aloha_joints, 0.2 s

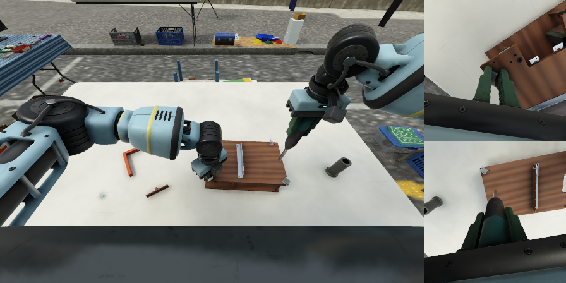R joints 109 51 -78 112 -86 101 62, 446 -243 289, -1 -1 -100, 0 100 -1, 32. L joints 103 14 -105 100 80 -75 -51, 406 8 95, -1 0 -100, 65 -76 -1, 13. Torso joints 460. Base. Camera 156 0 610, 62 0 -78, 0 -100 0
[1.789, 0.241, -1.831, 1.753, 1.397, -1.308, -0.882, 0.12, 1.896, 0.891, -1.358, 1.958, -1.501, 1.765, 1.075, 0.29, 0.460, 0.000, 0.000, 0.000]

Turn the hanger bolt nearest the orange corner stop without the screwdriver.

[1.771, 0.250, -1.811, 1.759, 1.381, -1.326, -0.636, 0.12, 1.897, 0.892, -1.356, 1.960, -1.500, 1.764, 1.075, 0.00, 0.460, 0.000, 0.000, 0.000]
